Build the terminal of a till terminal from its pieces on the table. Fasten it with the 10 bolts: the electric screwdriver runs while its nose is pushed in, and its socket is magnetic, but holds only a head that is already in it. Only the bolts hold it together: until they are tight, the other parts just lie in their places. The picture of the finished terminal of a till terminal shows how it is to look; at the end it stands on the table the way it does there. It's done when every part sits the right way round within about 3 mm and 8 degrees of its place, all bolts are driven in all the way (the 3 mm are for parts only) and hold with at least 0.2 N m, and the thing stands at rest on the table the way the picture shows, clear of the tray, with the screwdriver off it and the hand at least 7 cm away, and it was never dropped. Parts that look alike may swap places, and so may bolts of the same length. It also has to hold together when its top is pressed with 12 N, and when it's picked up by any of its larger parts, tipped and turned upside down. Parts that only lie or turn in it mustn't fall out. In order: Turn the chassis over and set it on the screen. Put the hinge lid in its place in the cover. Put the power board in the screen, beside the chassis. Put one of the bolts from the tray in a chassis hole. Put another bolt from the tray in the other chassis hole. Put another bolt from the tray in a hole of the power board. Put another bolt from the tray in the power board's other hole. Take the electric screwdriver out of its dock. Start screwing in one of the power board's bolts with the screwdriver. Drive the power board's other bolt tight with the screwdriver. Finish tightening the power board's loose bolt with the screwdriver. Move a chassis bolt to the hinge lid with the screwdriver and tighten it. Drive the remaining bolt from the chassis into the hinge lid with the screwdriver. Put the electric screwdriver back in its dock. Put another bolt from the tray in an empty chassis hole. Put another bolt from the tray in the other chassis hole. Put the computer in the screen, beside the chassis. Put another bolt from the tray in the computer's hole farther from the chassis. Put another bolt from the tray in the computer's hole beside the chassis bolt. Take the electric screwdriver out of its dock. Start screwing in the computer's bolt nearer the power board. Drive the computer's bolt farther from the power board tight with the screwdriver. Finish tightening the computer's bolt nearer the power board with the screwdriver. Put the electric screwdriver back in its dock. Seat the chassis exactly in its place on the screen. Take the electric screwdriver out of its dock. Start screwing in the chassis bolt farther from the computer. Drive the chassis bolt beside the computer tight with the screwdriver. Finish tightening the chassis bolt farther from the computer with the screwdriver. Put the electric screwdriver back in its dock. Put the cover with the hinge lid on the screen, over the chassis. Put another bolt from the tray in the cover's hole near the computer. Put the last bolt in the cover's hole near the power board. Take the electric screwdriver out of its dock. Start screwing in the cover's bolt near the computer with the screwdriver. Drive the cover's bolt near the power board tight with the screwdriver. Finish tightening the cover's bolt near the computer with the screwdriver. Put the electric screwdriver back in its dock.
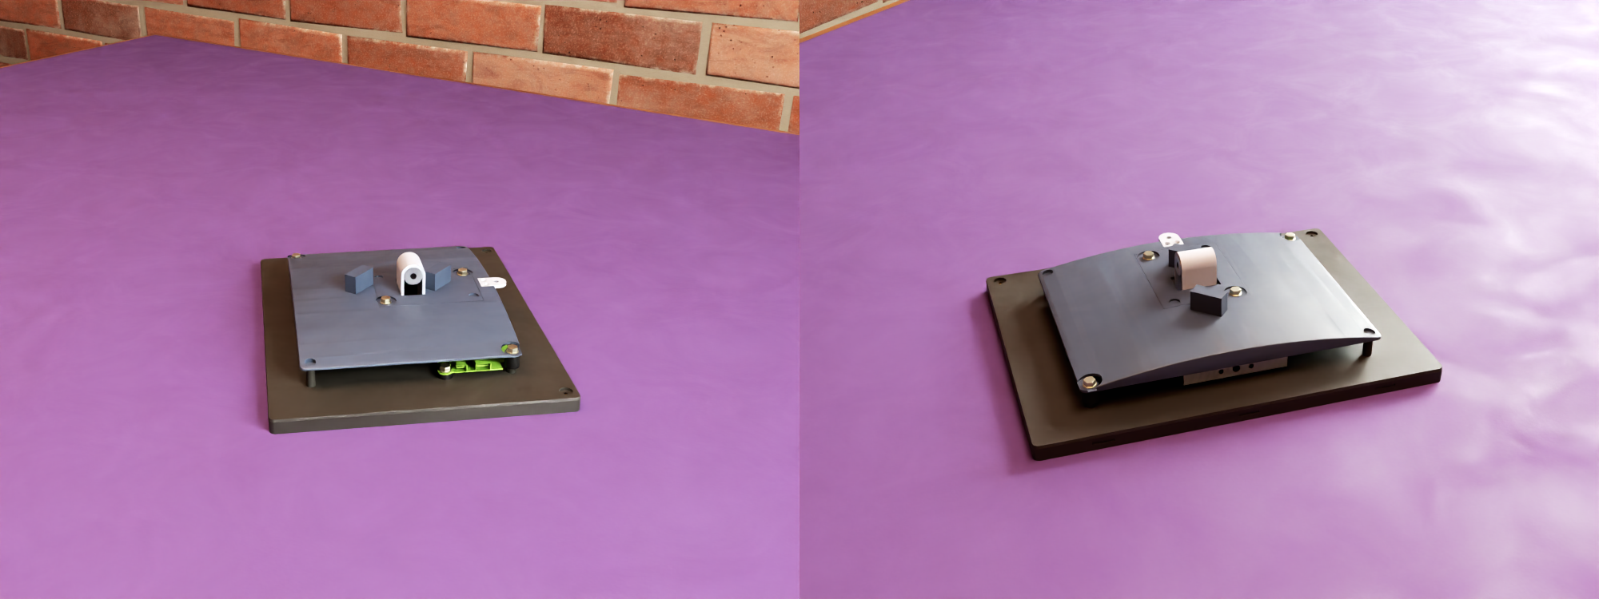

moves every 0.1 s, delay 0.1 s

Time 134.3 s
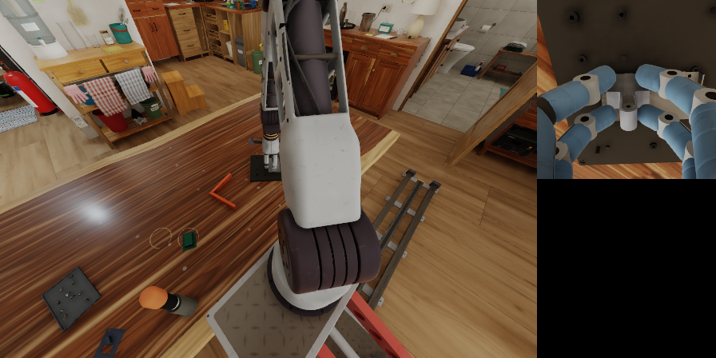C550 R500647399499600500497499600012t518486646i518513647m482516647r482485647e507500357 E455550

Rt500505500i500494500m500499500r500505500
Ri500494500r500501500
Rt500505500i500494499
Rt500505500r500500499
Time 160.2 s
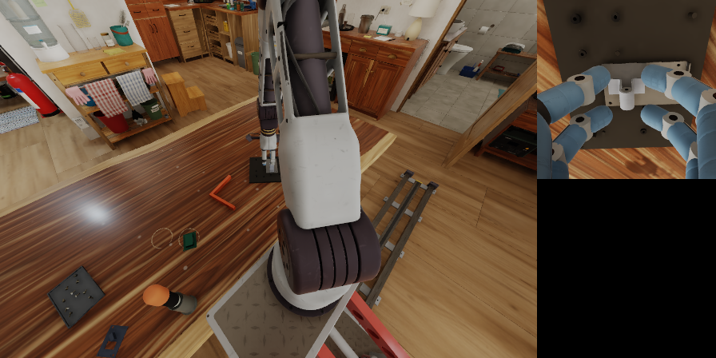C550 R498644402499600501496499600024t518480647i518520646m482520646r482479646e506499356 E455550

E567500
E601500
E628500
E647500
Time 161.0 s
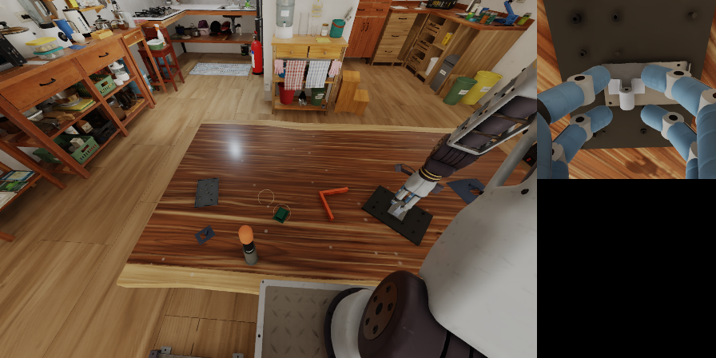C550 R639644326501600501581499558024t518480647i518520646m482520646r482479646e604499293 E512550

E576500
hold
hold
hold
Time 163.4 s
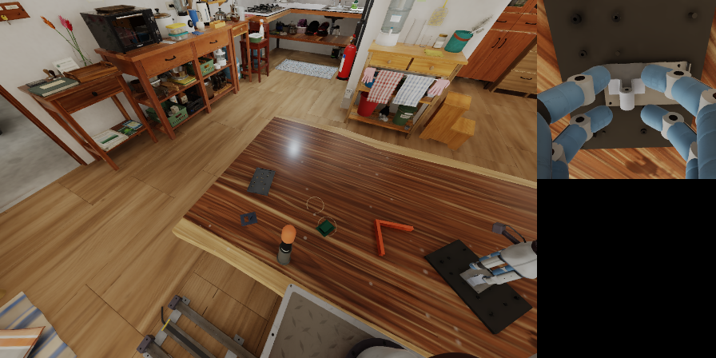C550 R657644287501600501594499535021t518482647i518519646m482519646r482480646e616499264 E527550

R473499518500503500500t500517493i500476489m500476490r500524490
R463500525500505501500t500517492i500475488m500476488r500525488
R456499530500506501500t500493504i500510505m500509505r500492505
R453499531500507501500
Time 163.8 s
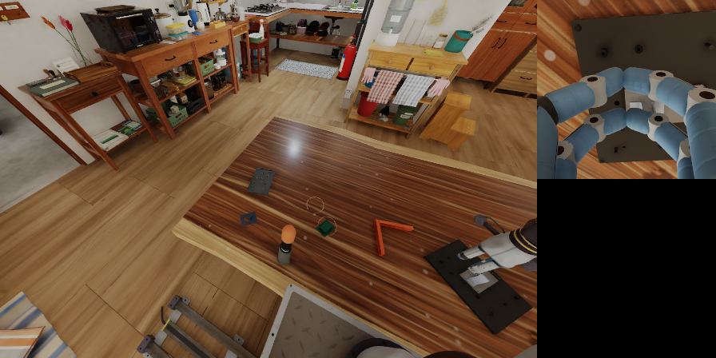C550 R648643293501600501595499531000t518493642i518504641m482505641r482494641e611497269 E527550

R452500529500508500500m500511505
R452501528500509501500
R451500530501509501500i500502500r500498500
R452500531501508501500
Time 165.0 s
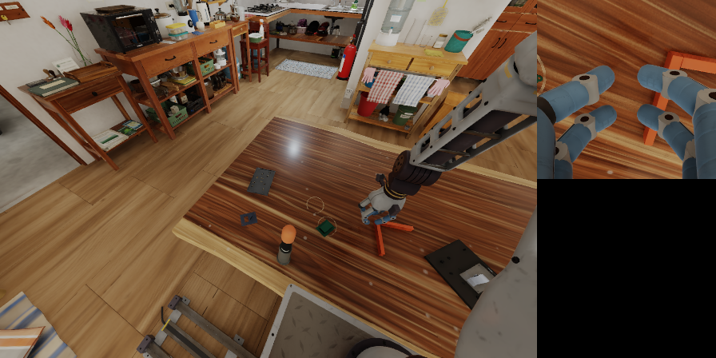C550 R584644332500600500600500494017t518484647i518517646m482517647r482483647e570494296 E527550

R444498514500508500500
R443500510500508501500
R443500505500509501500
R444501503500509501500
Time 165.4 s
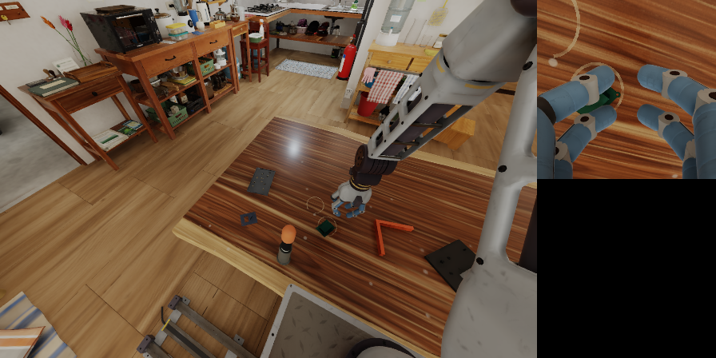C550 R563643336500600501599500483017t518484647i518517646m482517647r482483647e558494299 E527550

R443502503500508501500
R443503503500508501500
R443502503500508500500
R443501503500508500500
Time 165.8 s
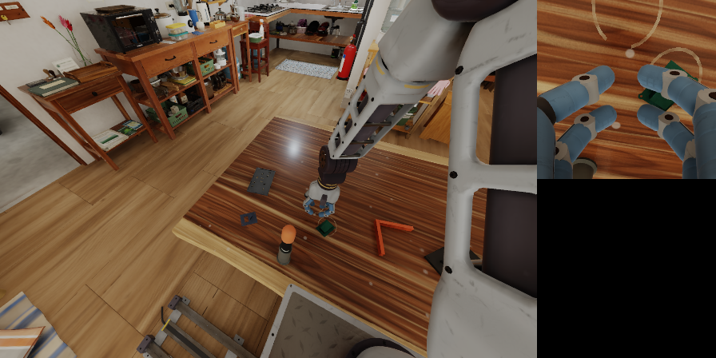C550 R537644338500600501595500470017t518484647i518517646m482517647r482483647e539495300 E527550

R442499503500509501500
R443499504499508501500
R443500503499507501500
R443501503500506501500
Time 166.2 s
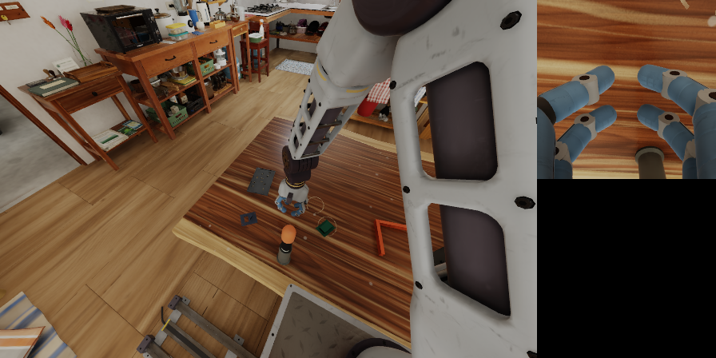C550 R516644339500600500592500460017t518484647i518517646m482517647r482483647e527496299 E527550

R442501503500505501500
R447507503500503500500
R455516502
R469521501
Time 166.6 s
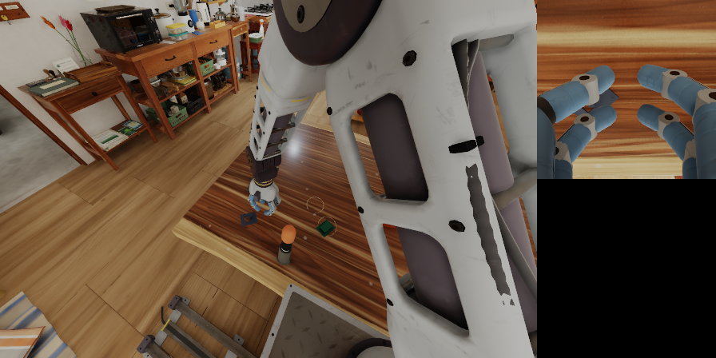C550 R490646341500600500588500453017t518484647i518517646m482517647r482483647e510503299 E527550

R485520501
R497514501
R501507501
hold
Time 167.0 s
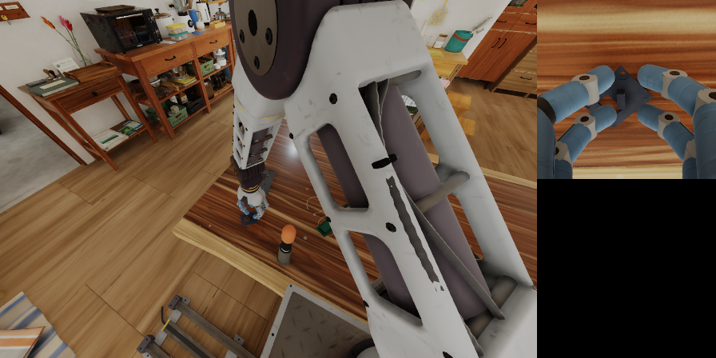C550 R484653341500600500588500453017t518484647i518517646m482517647r482483647e506508301 E527550

hold
hold
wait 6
R500501500
R498503500
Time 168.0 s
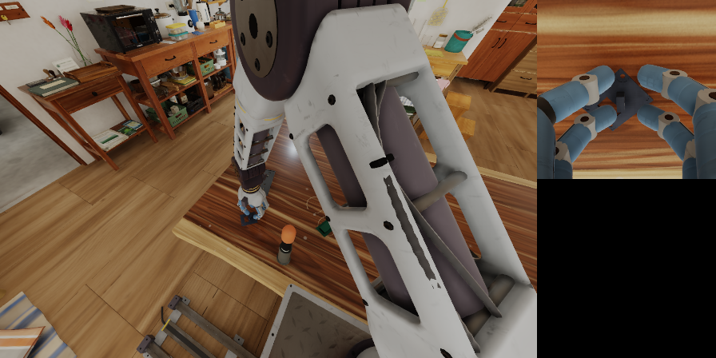C550 R484653341500600500588500453017t518484647i518517646m482517647r482483647e507508301 E527550

R496506500
R496509500
R497511500
R498509500
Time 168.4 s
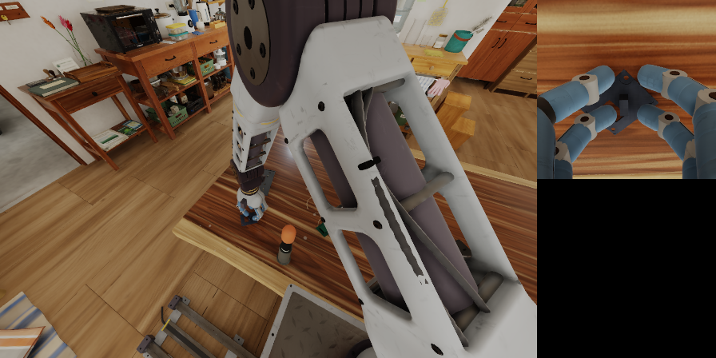C550 R483657341500600500588500453017t518484647i518517646m482517647r482483647e505511303 E527550

R499505500
R500502500
R500501500
hold
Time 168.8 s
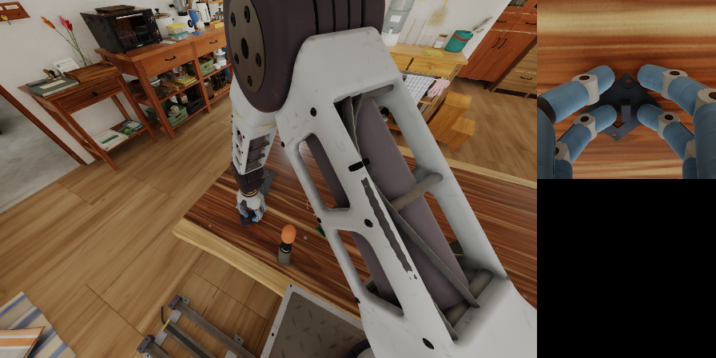C550 R482658341500600500588500453017t518484647i518517646m482517647r482483647e504512303 E527550

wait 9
R500501501
hold
hold
hold
hold
hold
hold
Rm500501500
hold
hold
Rt500502500i500499500m500499500r500501500
Rt500506500i500495500m500496500r500505500
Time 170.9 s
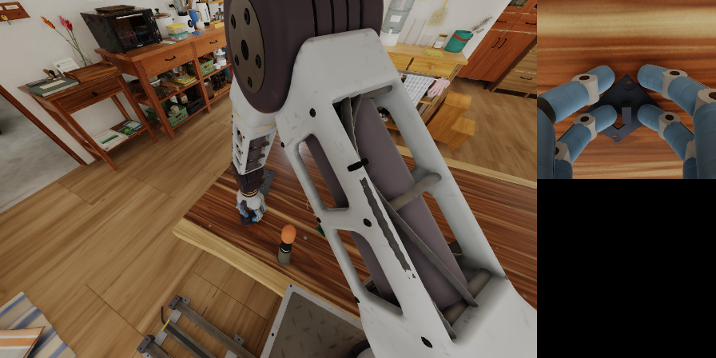C550 R482658342500600500588500453017t518484647i518517646m482517646r482483646e504512304 E527550

hold
Rt500506500i500495500m500496500r500501500
Rt500506500i500495500m500495500r500499500
Rt500506500i500495500
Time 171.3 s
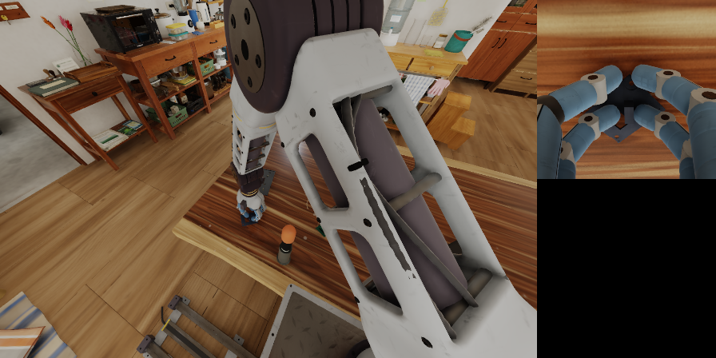C550 R482658342500600500588500453005t518490647i518512647m482513646r482486647e504512303 E527550

Ri500495500m500500501
Ri500495500m500501500
Rt500503498i500497498m500496498r500504498
Rt500506497i500493496m500492497r500508497
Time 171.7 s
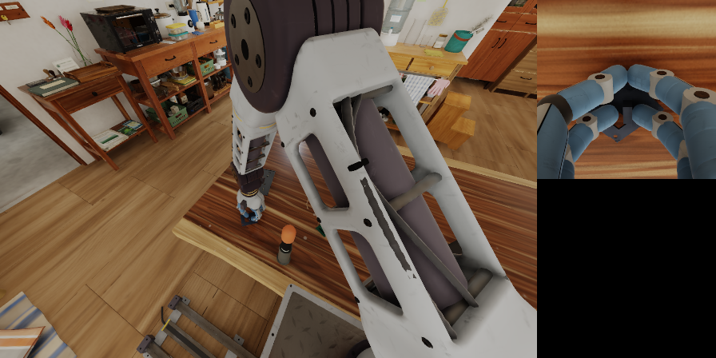C550 R482658342500600500588500453000t518494647i518508647m482511646r482485646e504512304 E527550

Rt500507497i500493496m500491497r500509497
hold
hold
hold
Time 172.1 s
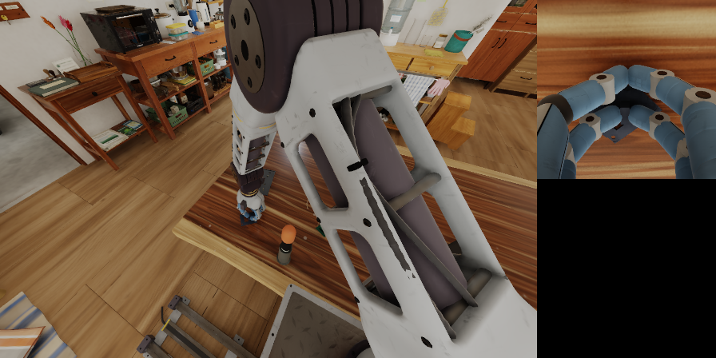C550 R482658342500600500588500453000t518496646i518508646m482508646r482488646e504512304 E527550

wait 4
R499497500
R499495500
R500494500
R500496500
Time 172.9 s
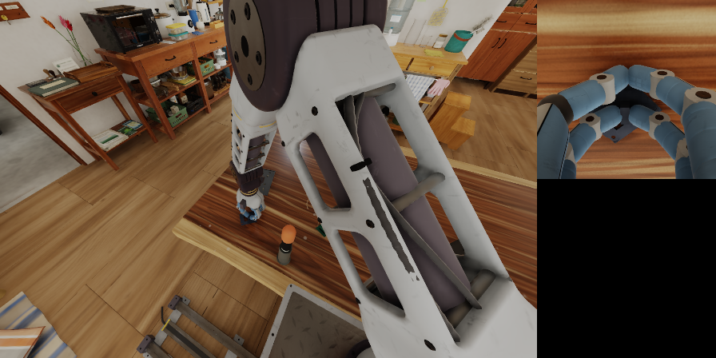C550 R482657342500600500588500453000t518496646i518508646m482508646r482488646e504511303 E527550

hold
hold
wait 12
R500498500
R500495500
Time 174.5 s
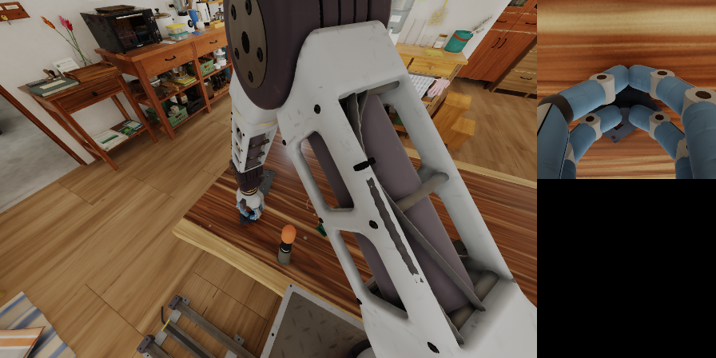C550 R482656342500600500588500453000t518496646i518508646m482508646r482488646e505510303 E527550

R500491500
R500487500
R500485499
R500487500
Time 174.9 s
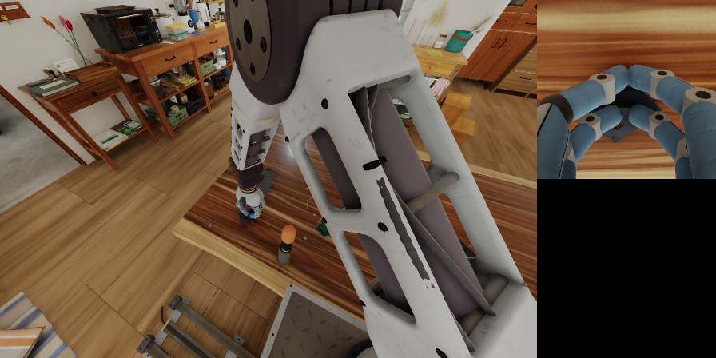C550 R482653342500600500588500453000t518496646i518508646m482508646r482488646e506508301 E527550

R500491501
R500496501
hold
hold
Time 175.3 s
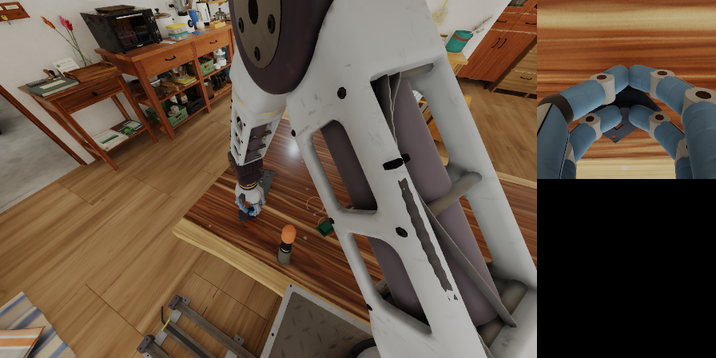C550 R482649342500600500588500453000t518496646i518508646m482508646r482488646e507505299 E527550

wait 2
B500496500
B499485500
B499469500
B500454501
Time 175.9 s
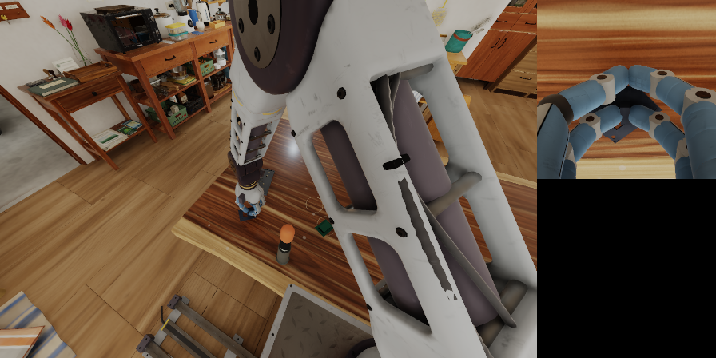C550 R482649342500600500588500453000t518496646i518508646m482508646r482488646e509505298 E527550

B500445501
B500442501
B500446500
B499456500
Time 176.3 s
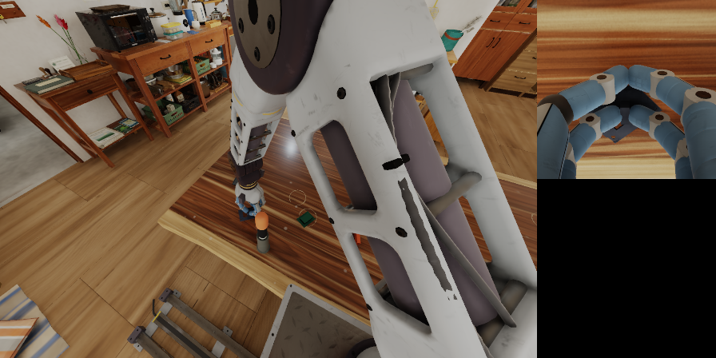C550 R482649342500600500588500453000t518496646i518508646m482508646r482488646e509505298 E527550

B499470500
B500486500
hold
R499500500
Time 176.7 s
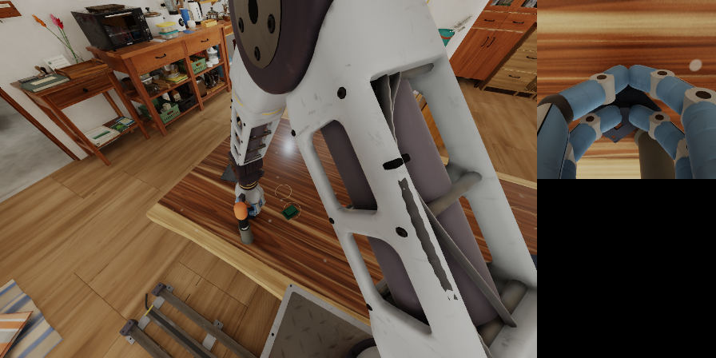C550 R482649342500600500588500453000t518496646i518508646m482508646r482488646e506505299 E527550

hold
hold
hold
hold
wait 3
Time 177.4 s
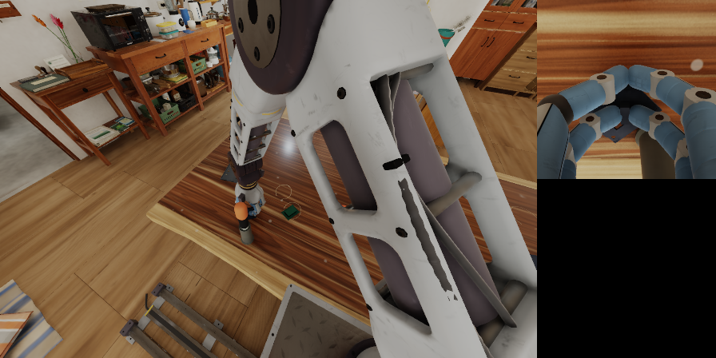C550 R482649342500600500588500453000t518496646i518508646m482508646r482488646e507505299 E527550

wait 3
E498500
E482500
E453500
E418500
E387500
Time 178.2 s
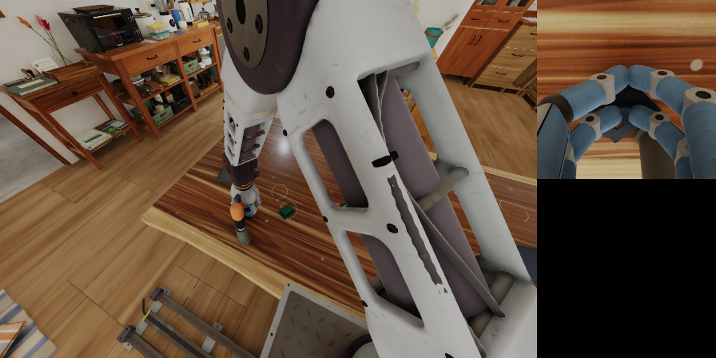C550 R471649339500600500593500462000t518496646i518508646m482508646r482488646e500505300 E521550

E365500
E355500
E359500
E376500
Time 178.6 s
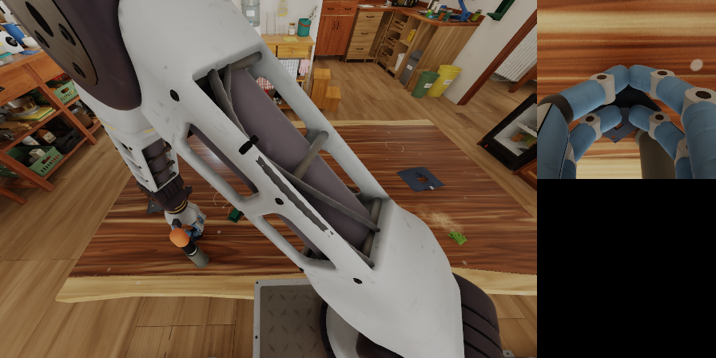C550 R420649310500600500599500517000t518496646i518508646m482508646r482488646e465505291 E490550

E406500
E442500
hold
hold
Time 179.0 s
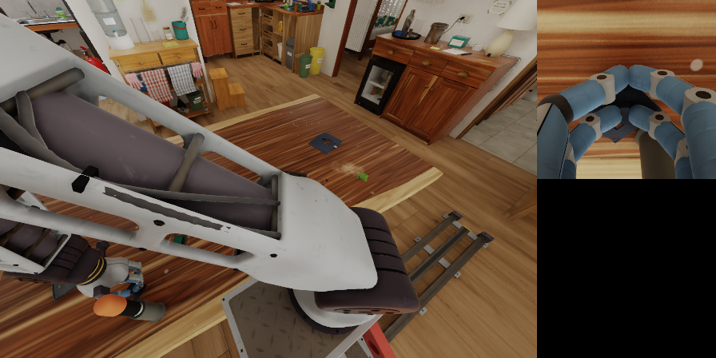C550 R397649274500600500585500553000t518496646i518508646m482508646r482488646e446505274 E467550

hold
hold
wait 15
R500495500
R501487500500501500500
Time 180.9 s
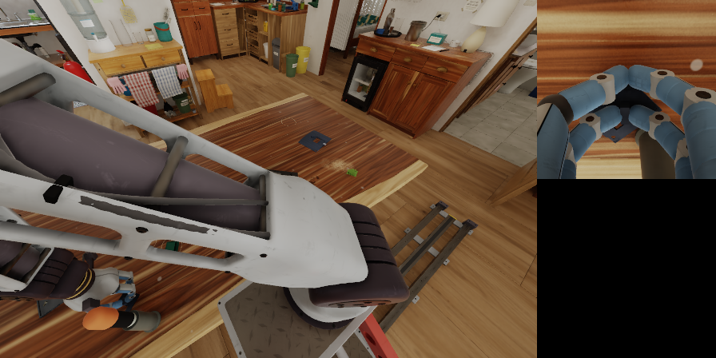C550 R396649272500600500584500555000t518496646i518508646m482508646r482488646e445505273 E466550

R506475504500503500500
R512467510500506500500
R521468522500509500500
R530476532500511500500
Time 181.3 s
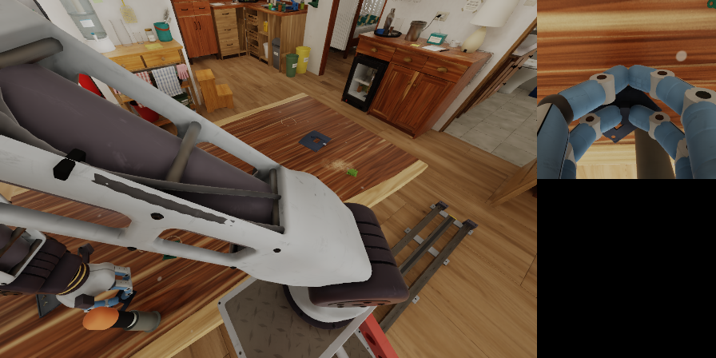C550 R399638275499600500587500550000t518496646i518508646m482508646r482488646e454495276 E466550

R536486538500512500500
R539493540500513499500
R539498541500513499500
R540499540500513500500
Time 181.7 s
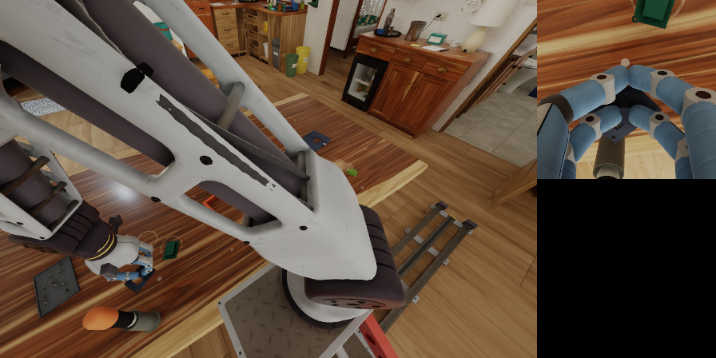C550 R414633291500600500594500533000t518496646i518508646m482508646r482488646e463488285 E466550

R539499540501513500500
R540499542501514499500
R540499543500514499500
R541499542500513500500
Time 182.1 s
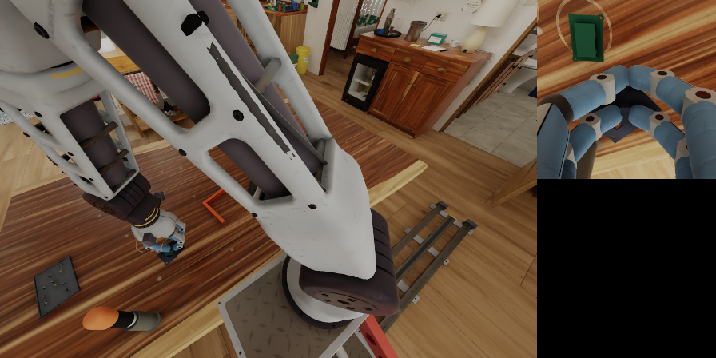C550 R431632308500600500599500514000t518496646i518508646m482508646r482488646e472484296 E466550

R542499540501513500500
R542500539501514499500
R541502540500514499500
R539502541500513500500
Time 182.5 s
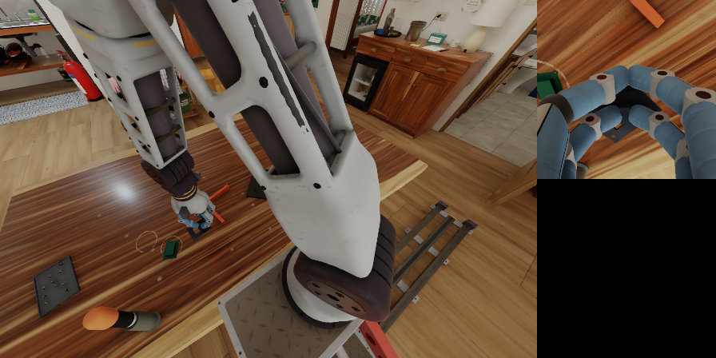C550 R449632325500600500600500494000t518496646i518508646m482508646r482488646e481482307 E466550

R539502542501513500500
R539502542501513499500
R538502541501513499500
R537501540501514499500
